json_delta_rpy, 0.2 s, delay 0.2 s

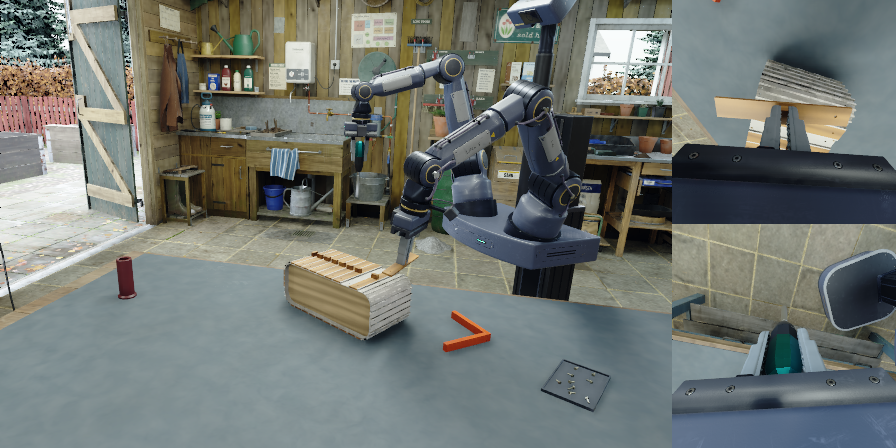R 454 -302 337, 1 0 -100, -96 28 -1, 31. L 589 283 181, 8 -13 -99, 80 60 -1, 7. Base. Camera 1131 1214 567, -35 -89 -28, -93 36 3

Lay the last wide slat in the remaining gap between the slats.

{"right": {"position": {"x": 0.0, "y": -0.3, "z": -0.1}, "grip": 0.00}, "left": {"position": {"x": 23.8, "y": -18.1, "z": -8.2}, "rotation": {"roll": -0.4, "pitch": -0.1, "yaw": -3.7}, "grip": 0.00}}
